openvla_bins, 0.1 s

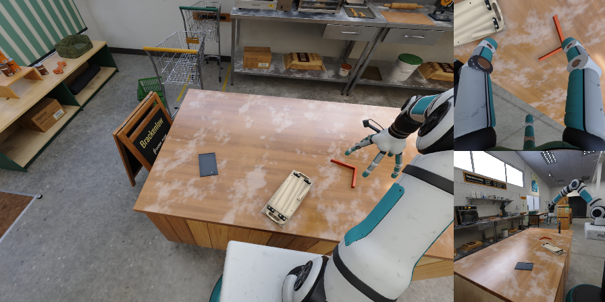R 580 32 792, 0 62 78, 94 27 -22, 158, tips 0 -90 147, 86 -28 146, 53 73 146, -53 73 147, -86 -28 147. Base. Camera 900, 0 -62 -78

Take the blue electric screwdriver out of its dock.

128 128 128 128 128 128 255 128 128 128 128 128 128 128 128 128 128 128 128 128 128 128 128 107 128
